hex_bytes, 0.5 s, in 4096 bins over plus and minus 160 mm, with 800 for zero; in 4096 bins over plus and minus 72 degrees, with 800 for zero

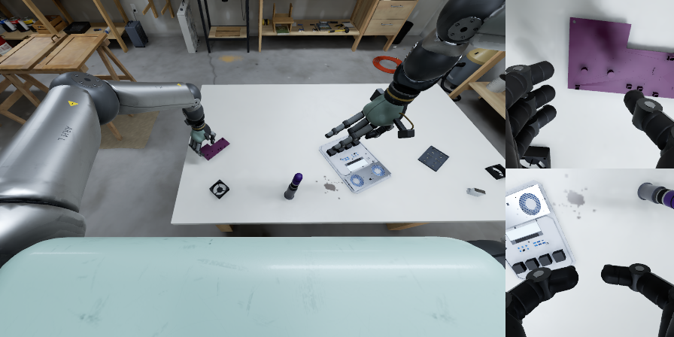R 334 405 337, 0 100 0, -98 0 -18, 18, tips 0 -19 129, 23 99 132, 0 17 130, -23 103 129. L -236 681 516, -4 100 2, 68 1 74, 63, tips 0 42 145, 23 -40 146, 0 -40 147, -23 -39 147. Base. Head 0 60. Camera 762, 0 87 50, 100 0 0

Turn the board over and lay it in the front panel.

800800800800800800DB08008008008008008008008008008008008009DD83CA247F88138157DF800800800800800800800800800800800800800800800800800
